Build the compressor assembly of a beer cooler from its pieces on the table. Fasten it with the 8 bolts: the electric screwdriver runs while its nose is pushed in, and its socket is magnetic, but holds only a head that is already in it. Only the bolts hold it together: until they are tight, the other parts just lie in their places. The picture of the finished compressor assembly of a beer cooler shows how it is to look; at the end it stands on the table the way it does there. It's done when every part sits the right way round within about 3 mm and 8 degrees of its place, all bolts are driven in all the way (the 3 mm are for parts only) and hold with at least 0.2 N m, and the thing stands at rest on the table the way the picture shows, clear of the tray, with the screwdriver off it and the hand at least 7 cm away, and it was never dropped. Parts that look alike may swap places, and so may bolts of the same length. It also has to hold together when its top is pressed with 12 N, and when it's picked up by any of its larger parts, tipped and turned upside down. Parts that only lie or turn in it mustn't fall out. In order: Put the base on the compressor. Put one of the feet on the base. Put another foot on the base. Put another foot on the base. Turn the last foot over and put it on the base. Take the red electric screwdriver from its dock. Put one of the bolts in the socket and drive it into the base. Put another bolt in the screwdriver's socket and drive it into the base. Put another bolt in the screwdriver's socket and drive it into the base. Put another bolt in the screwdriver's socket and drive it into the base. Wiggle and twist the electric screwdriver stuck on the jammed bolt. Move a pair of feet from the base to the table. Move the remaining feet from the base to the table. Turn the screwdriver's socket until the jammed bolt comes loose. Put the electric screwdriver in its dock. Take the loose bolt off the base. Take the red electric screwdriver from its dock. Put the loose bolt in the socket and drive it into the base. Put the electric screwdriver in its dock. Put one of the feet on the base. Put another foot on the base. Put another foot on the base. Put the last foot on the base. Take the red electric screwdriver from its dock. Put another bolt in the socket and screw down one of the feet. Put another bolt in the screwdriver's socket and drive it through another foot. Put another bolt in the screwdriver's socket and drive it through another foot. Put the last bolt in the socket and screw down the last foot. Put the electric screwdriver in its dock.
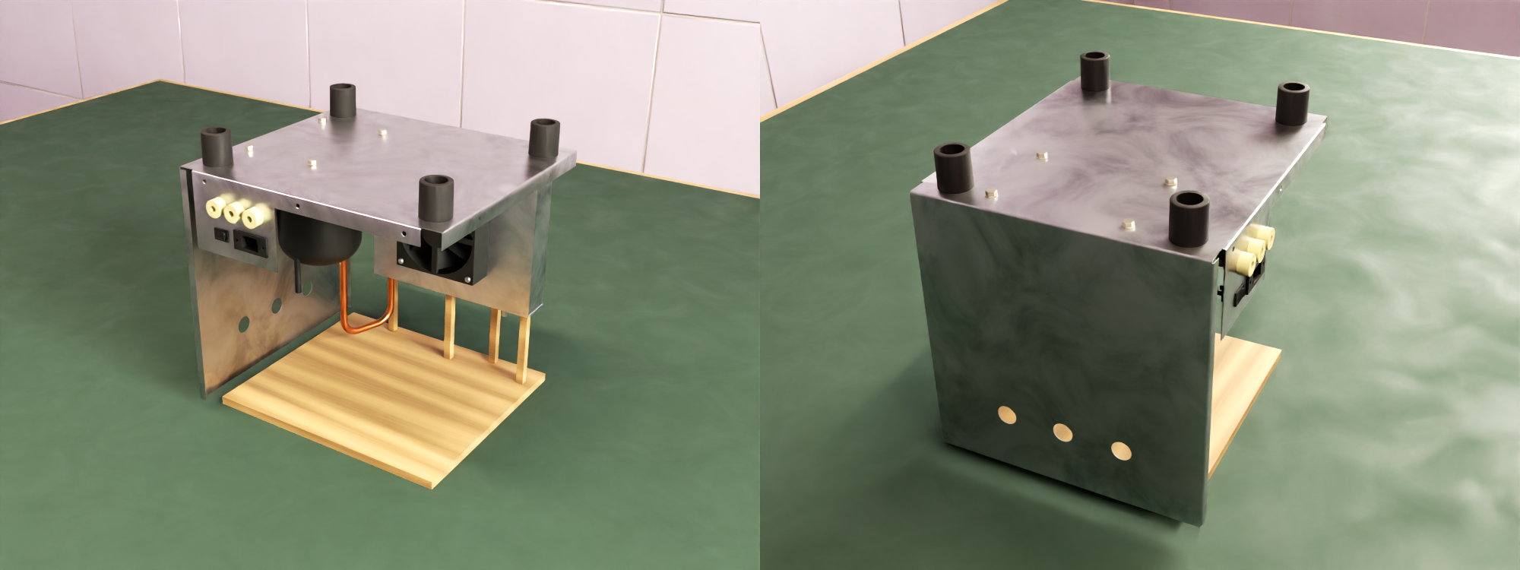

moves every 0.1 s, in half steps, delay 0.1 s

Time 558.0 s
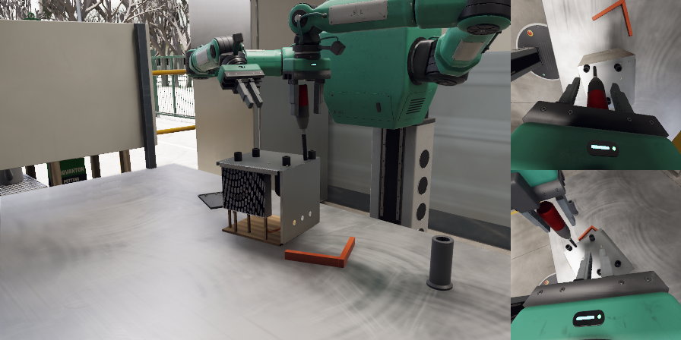C514 R500535542534569436412499452036e453506666 L532536527498600499415498448060e614480482

R493564528529494517500 L526490460e536506492
R493566525527494516500e503492476 L529494461
R495564515525494513500 L527490465497504500500
R497552505518496511500 L520472471494510500500
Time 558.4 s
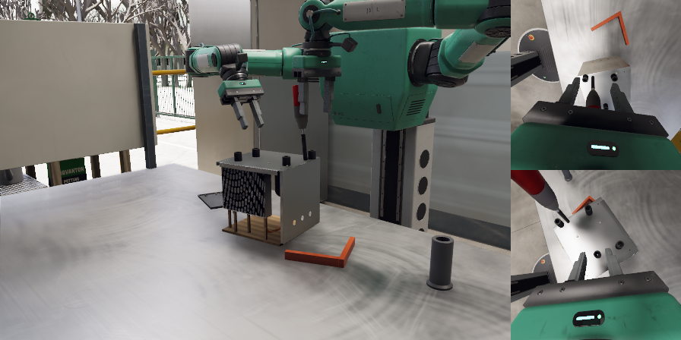C514 R498549547528583453414500448036e454504661 L537535519498600499414498449060e623482480

R503550500511498506500 L512458481493516501500e511478501
R507546496 L506444492490522501500
R508536491 L501430499487528501500
R508530491 L499424501486532502500
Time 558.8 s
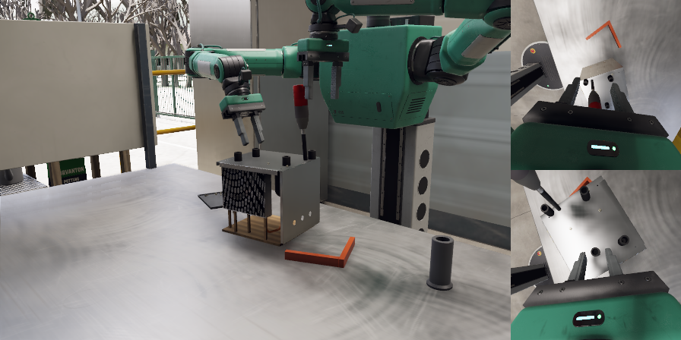C514 R499559546527586457415500447036e454506657 L539523516497600492407494463060e625476481

R507520493 L498426510486534502500
R507514496 L502438520486534502476
R504506499 L505454536486534502500
R503504500 L507470550484532501500e485472516
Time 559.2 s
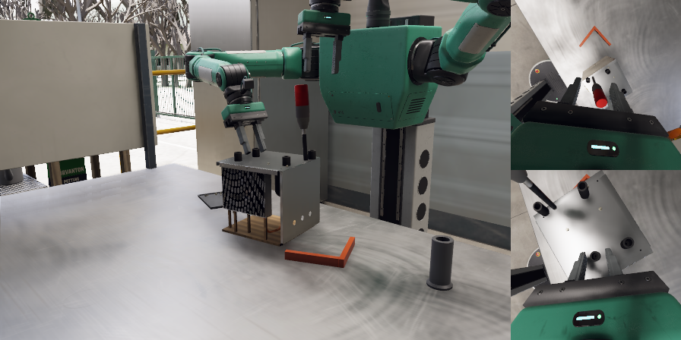C514 R500563544527586457415500447036e454508655 L538510519492598483401490489036e623470484

L508484560484532501500
L508498566487534501500
L509514561487534501500
L507530550486534502500
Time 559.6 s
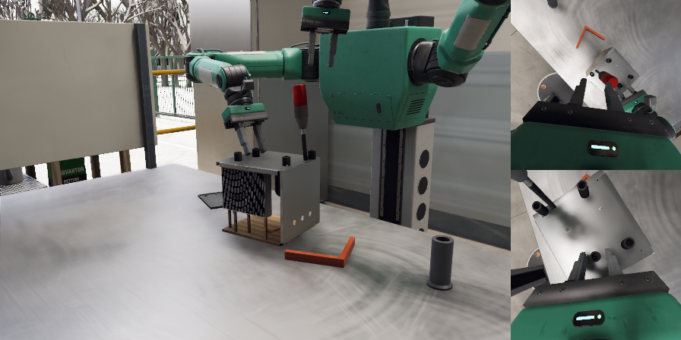C514 R500563544527586457415500447036e454508655 L540510532486596475402490515036e619466487

L505546533486534502500
L503560519486534502500
L502574509486534502500e489530488
L501582504486536502500
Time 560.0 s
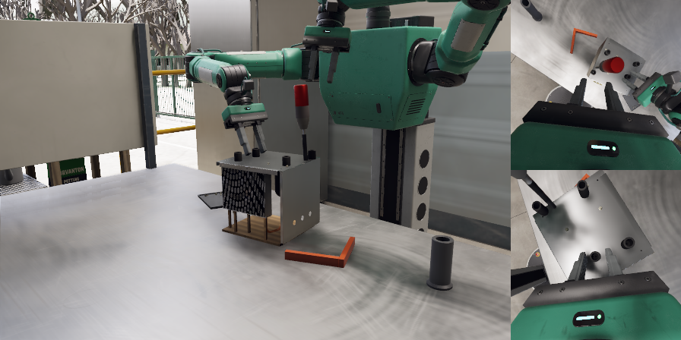C514 R500564544527586457415500447036e454508655 L540523537477592469409491541036e615470486

L500582503487536501500
L500582503487534501500
L499578501486532502500e489540488
L496576501487530504500
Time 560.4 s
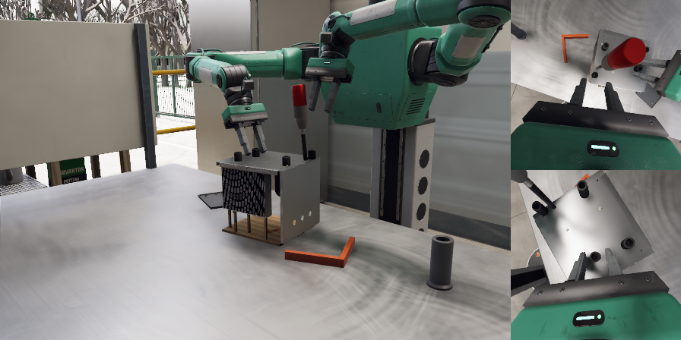C514 R500564544526586457415500447036e454508655 L540541537468589467423496563036e613478483

L495572497490524501500
L492566491493518501500
L491556490496512501500e496534493
L489548491
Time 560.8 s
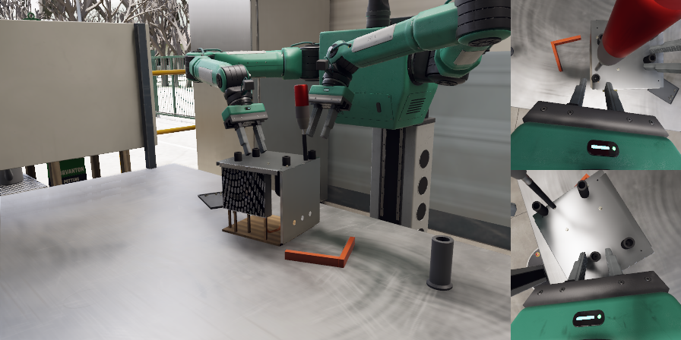C514 R500564544526586457415500447036e454508655 L538555535463587467433499574036e611487481

L489538491
L491530492
L495522494
L497514497
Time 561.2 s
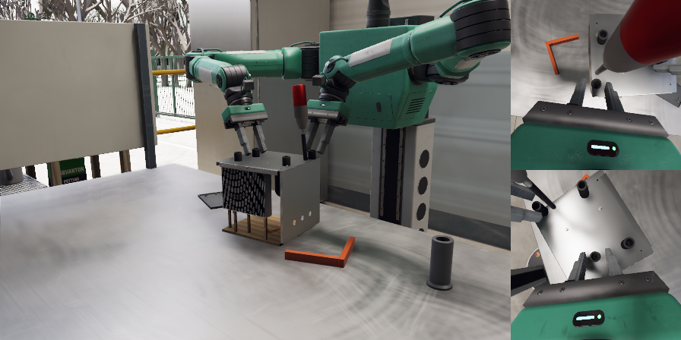C514 R500564544526586457415500447036e454508655 L535563533463587467433500574036e610492480

L499506499
L500502500
hold
hold
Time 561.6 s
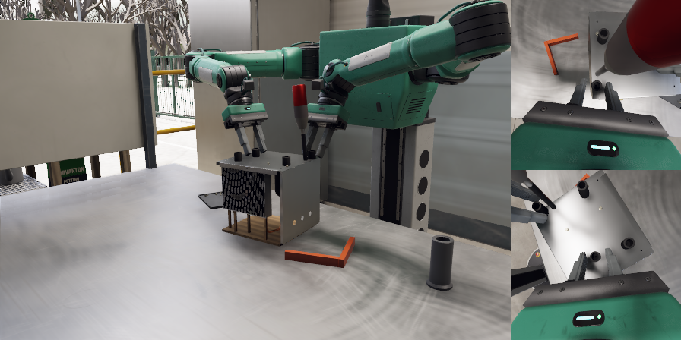C514 R500564544526586457415500447036e454508655 L535564533463587467433500574036e610493480

hold
hold
hold
hold
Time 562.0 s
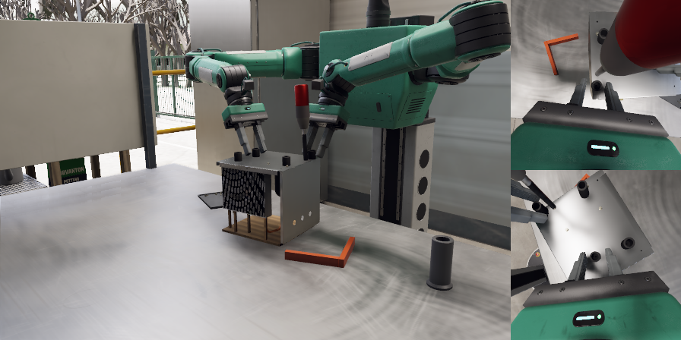C514 R500564544526586457415500447036e454508655 L535564533463587467433499574036e610493480

hold
hold
hold
hold
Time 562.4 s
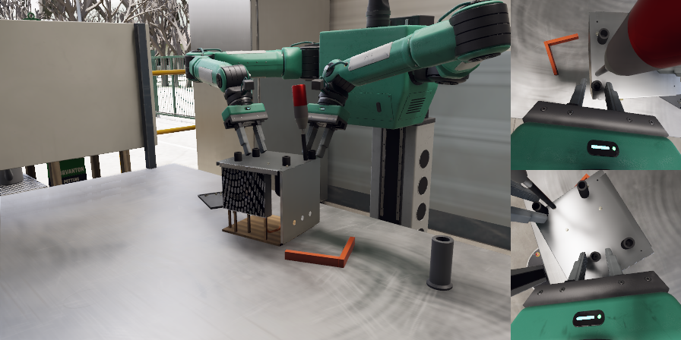C514 R500564544526586457415500447036e454508655 L535564533463587467433499574036e610493480

hold
hold
hold
hold
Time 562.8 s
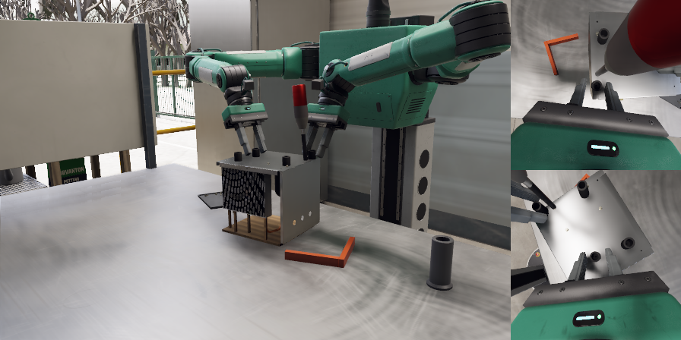C514 R500564544526586457415500447036e454508655 L535564533463587467433499574036e610493480

hold
hold
hold
hold
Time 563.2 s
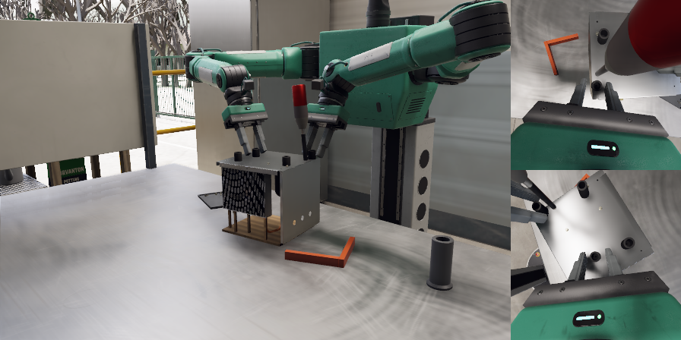C514 R500564544526586457415500447036e454508655 L535564533463587467433499574036e610493480

hold
hold
hold
hold
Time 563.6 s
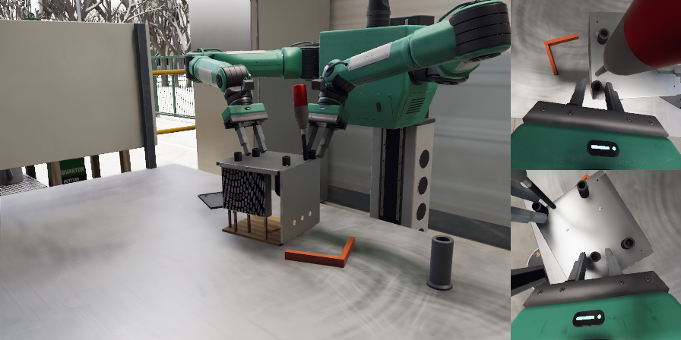C514 R500564544526586457415500447036e454508655 L535564533463587467433499574036e610493480

hold
hold
hold
hold
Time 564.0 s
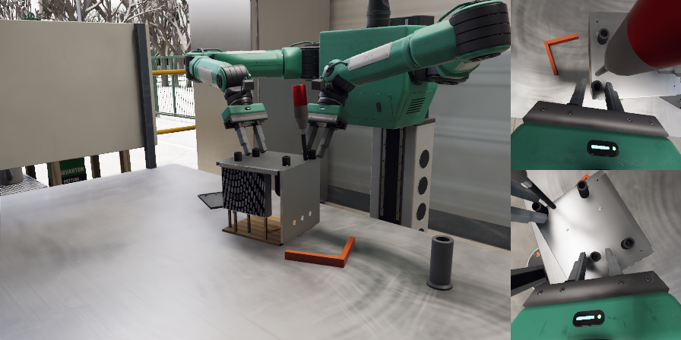C514 R500564544526586457415500447036e454508655 L535564533463587467433499574036e610493480

hold
hold
hold
hold
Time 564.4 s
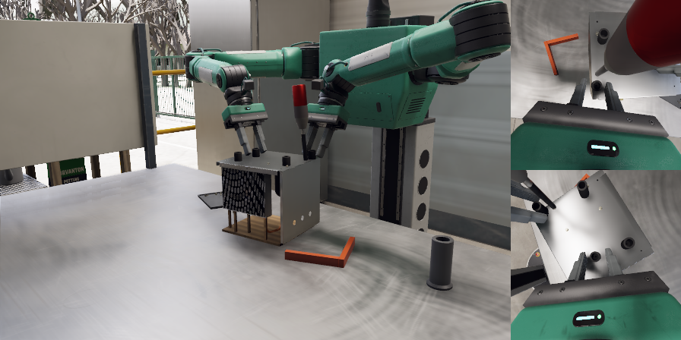C514 R500564544526586457415500447036e454508655 L535564533463587467433499574036e610493480

hold
hold
hold
hold
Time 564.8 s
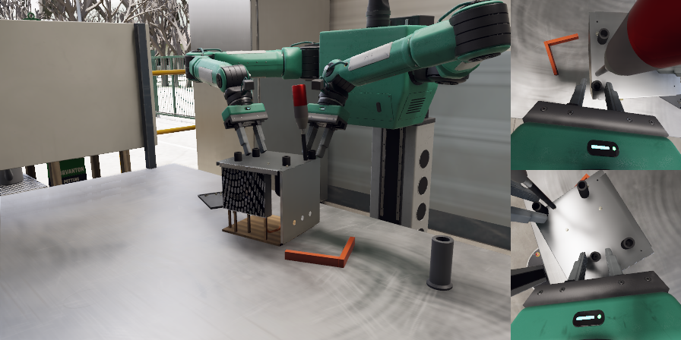C514 R500564544526586457415500447036e454508655 L535564533463587467433499574036e610493480

hold
hold
hold
hold
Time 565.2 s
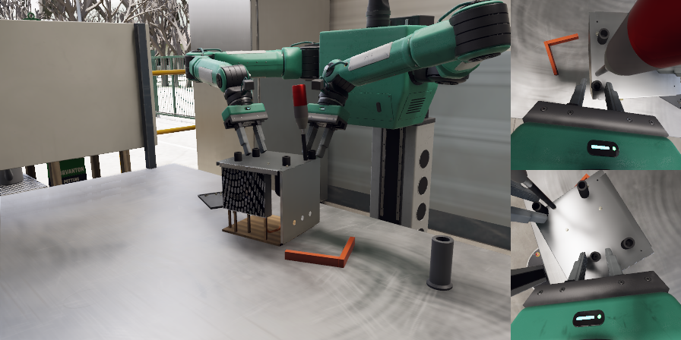C514 R500564544526586457415500447036e454508655 L535564533463587467433499574036e610493480

hold
hold
hold
hold
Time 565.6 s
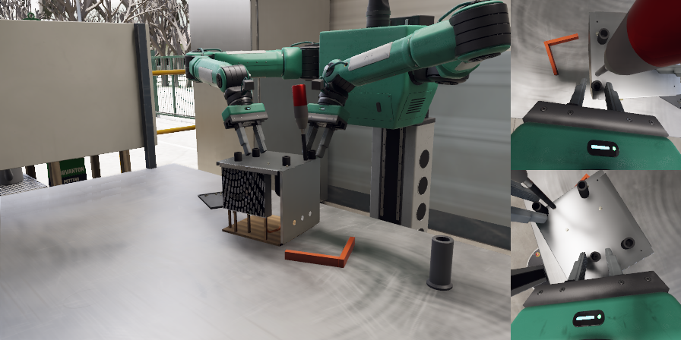C514 R500564544526586457415500447036e454508655 L535564533463587467433499574036e610493480

hold
hold
hold
hold
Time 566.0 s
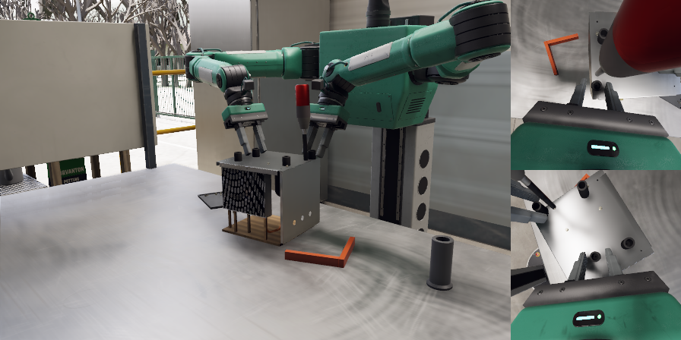C514 R500564544526586457415500447036e454508655 L535564533463587467433499574036e610493480

hold
hold
hold
hold
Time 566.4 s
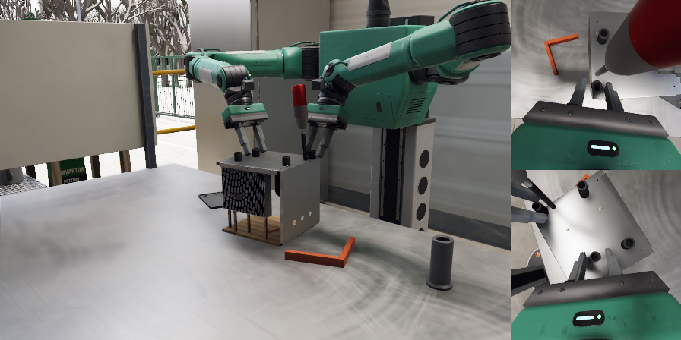C514 R500564544526586457415500447036e454508655 L535564533463587467433499574036e610493480

hold
hold
hold
hold
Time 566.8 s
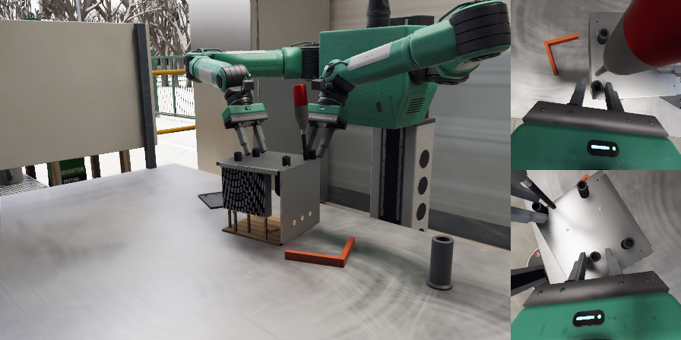C514 R500564544526586457415500447036e454508655 L535564533463587467433499574036e610493480

hold
hold
hold
R501498501500500500464 L501498501500502500464
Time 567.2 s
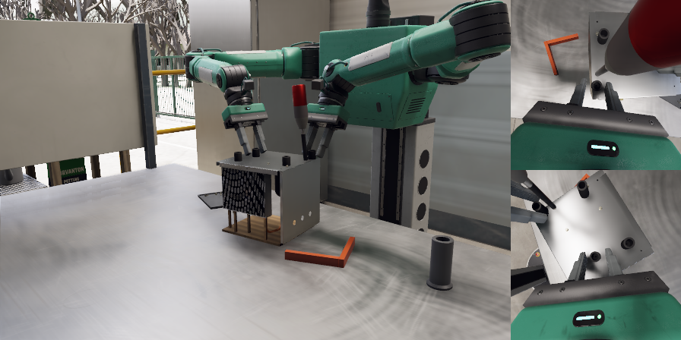C514 R500564544526586457415500447036e454508655 L535564533463587467433499574036e610493480

hold
hold
hold
hold
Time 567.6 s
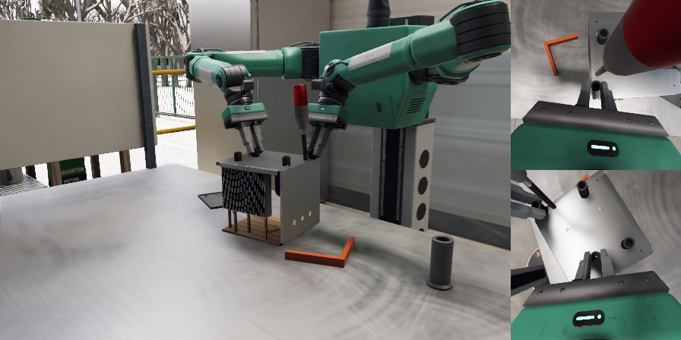C514 R500564544527586457415500447019e454508655 L535564533462587467434499575019e610493480

R501496501 L503496503
R501492504 L504492504
R498484507 L505484506
R497478508 L507476507
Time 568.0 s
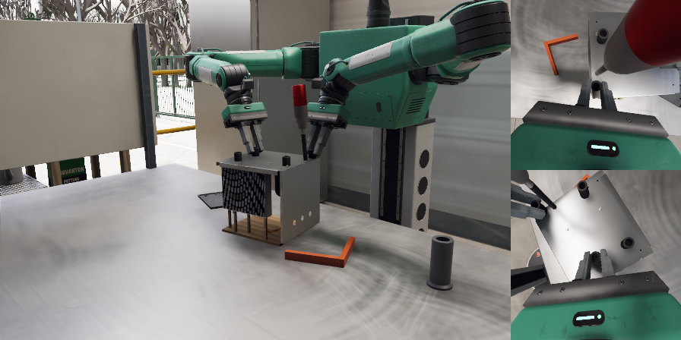C514 R500562545527586457415500447019e454507656 L535562533462587467434499575019e610492480

R494474511 L511474506
R492474512 L514476501e514482501
R481480515 L519480485500502500500
R468486518 L526486469500506500500
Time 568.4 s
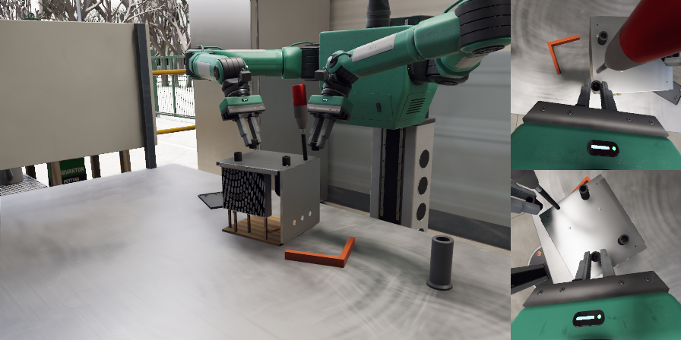C514 R497557547526586457415500447019e454506659 L538557533462587467434499575019e614489480

R453498523 L537496451500510500500
R445512525 L543504437500512500500
R437528529 L547516426499514501500e625522490
R435542529 L547526423499514501500
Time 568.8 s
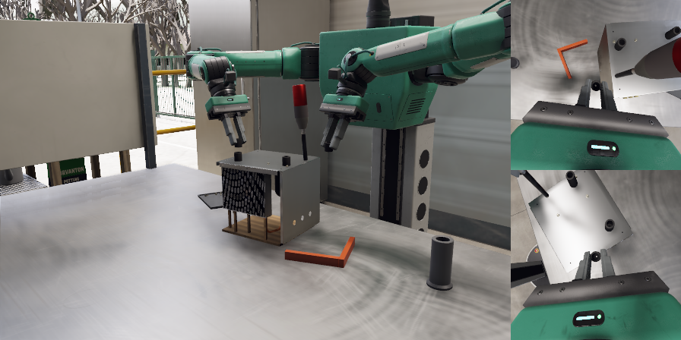C514 R485560552527586457415500447019e453508667 L546558520459587471441499581019e638492477

R436558530 L548538425499514499500
R436566528 L548550428499516499500
R438572526 L548558428500516500500
R439576528 L548562428500514500500
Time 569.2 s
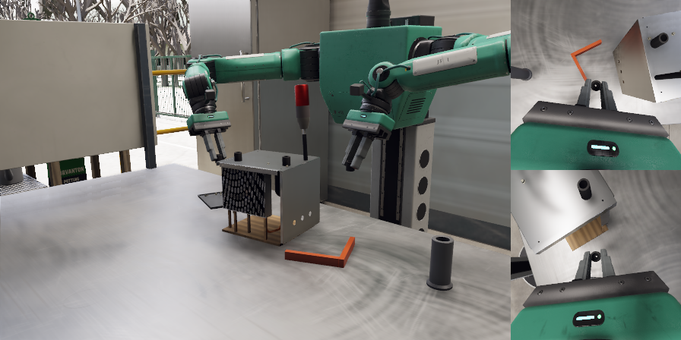C514 R471574558527586457415500447019e454515674 L556569503456587476451500587019e663501479

R440576529 L548564430500514500500
R442574528e504528510 L545562433499516501500e568520525
R449574524 L545562433499516501500
R458570519500500503500 L543558434500514500500
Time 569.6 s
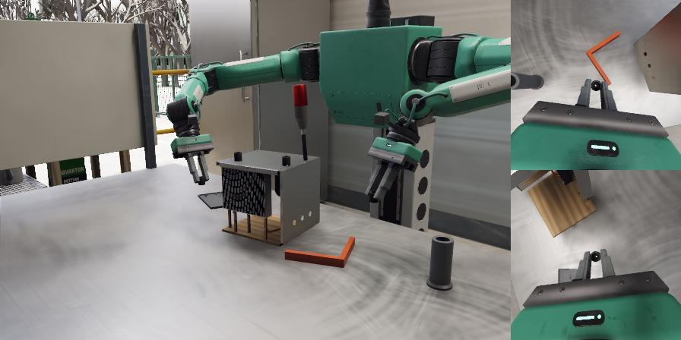C514 R458590564527586457415500447019e454522677 L566583488453586481461500592019e679506485

R471566515 L540560443500514500500
R482560510 L532560452500512500500
R491552505 L525560465500508500500
R499540501 L517558477499506499500
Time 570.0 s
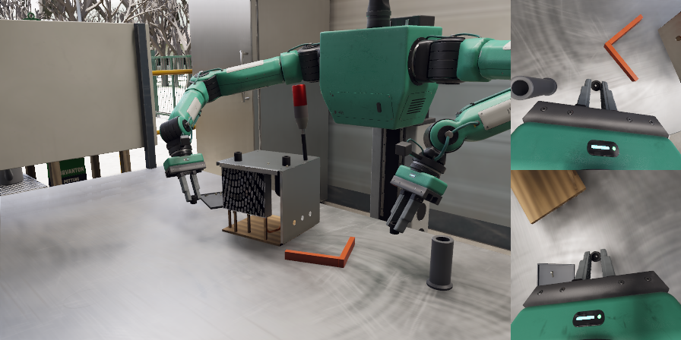C514 R454604566526587457415500447019e455528677 L573597477452586486470499595019e684509487

R500530503 L509554489
R501520504 L506546497
R503512503 L501534501
R501508501 L500524503
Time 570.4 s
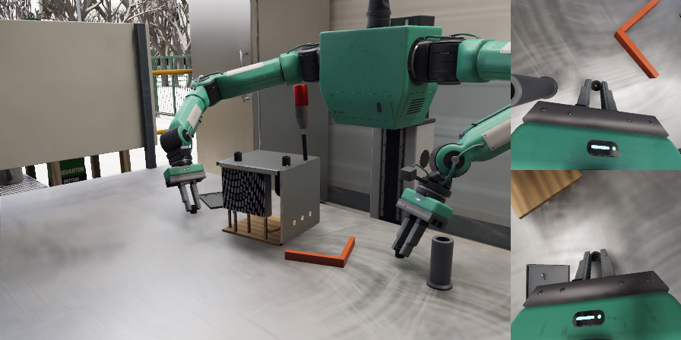C514 R454610566526587457415499447019e456531676 L574608475452587486471500596019e681511486

L499514501
L500508503
hold
hold
